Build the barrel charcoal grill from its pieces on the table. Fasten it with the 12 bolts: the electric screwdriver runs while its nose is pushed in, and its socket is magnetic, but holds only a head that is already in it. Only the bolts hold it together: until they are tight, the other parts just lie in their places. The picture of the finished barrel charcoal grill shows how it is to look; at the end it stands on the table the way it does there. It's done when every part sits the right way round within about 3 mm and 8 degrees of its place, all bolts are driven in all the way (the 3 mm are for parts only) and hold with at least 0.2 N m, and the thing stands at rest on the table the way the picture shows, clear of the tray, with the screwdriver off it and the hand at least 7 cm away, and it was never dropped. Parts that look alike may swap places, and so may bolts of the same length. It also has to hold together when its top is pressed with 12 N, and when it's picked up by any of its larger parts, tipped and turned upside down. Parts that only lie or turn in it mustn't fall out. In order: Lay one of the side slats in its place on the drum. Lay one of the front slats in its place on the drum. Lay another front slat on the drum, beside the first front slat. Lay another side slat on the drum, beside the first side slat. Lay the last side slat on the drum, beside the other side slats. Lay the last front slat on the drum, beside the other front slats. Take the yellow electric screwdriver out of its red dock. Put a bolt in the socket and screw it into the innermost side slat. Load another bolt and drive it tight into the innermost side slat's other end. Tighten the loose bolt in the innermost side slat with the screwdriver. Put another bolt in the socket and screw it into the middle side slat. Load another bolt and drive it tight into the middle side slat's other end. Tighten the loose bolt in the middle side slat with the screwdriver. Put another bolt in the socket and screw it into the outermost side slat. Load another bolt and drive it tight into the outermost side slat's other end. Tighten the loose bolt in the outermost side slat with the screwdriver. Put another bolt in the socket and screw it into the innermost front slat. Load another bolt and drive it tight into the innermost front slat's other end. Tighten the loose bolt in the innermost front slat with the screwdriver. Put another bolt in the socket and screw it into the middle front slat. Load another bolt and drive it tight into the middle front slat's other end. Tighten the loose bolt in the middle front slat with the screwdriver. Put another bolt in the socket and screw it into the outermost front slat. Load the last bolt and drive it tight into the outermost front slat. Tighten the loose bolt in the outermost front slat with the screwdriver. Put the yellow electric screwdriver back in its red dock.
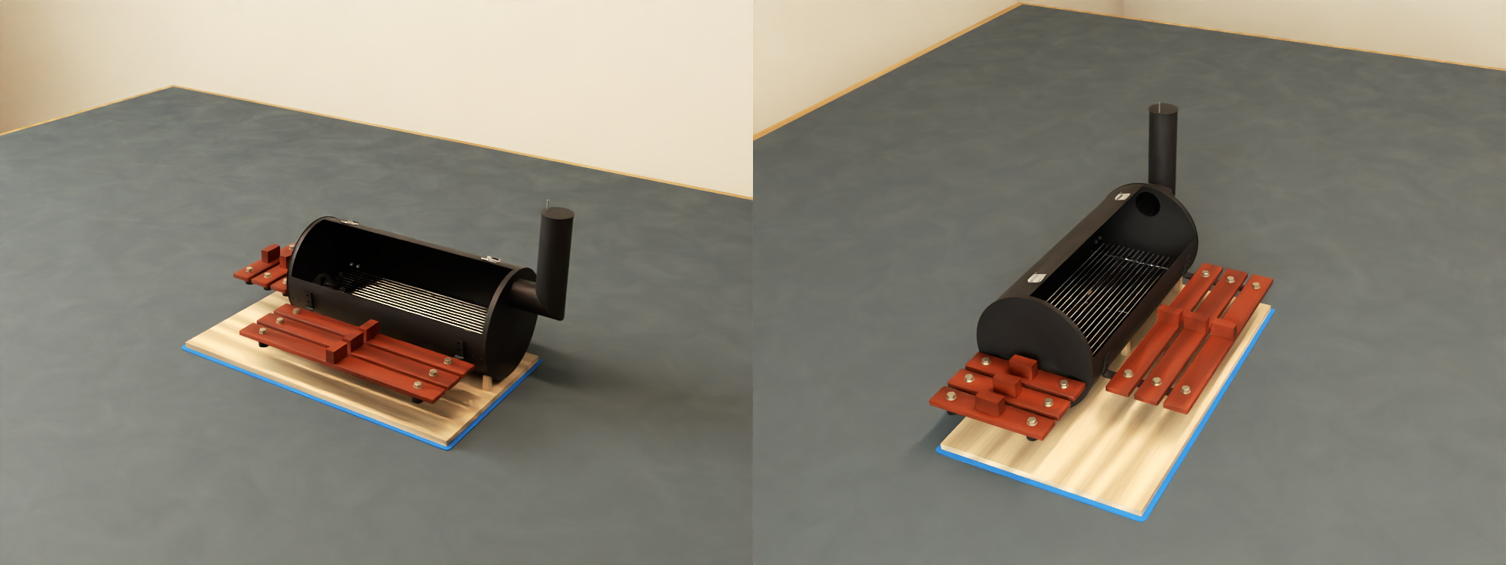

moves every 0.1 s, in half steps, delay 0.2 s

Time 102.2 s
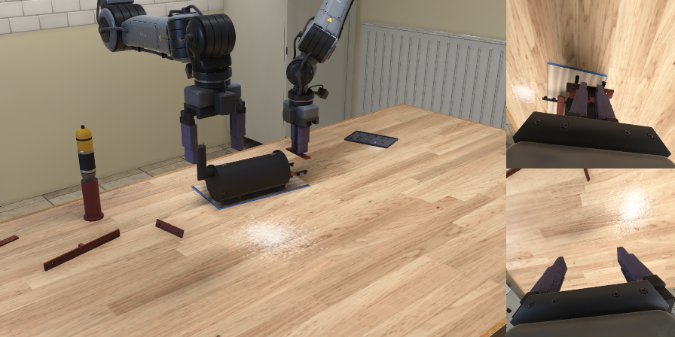C523 R484600505500600499577501564094e431553577 L529645619499600501551501414017e567527662

L496510499
hold
hold
hold
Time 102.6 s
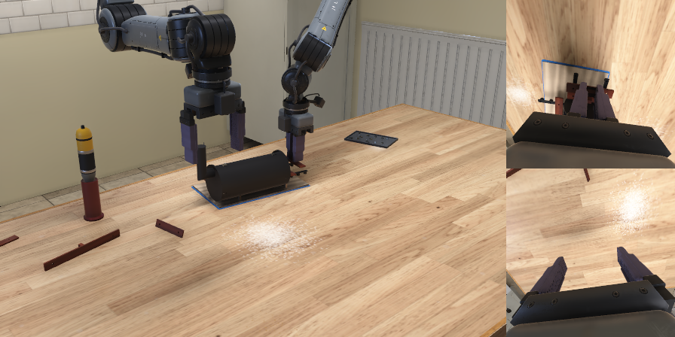C523 R484600505500600499577501564094e431553578 L528648618500600500551500414017e566528662

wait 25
L500502500
L498504499
L496508499
L495510496
L497512497
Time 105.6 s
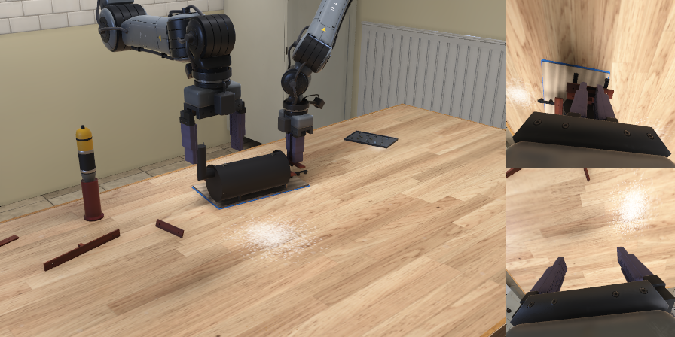C523 R484600505500600499577501564094e431553578 L528649618500600500551500414017e565529661

L499512497
L498510499
L498508499
hold
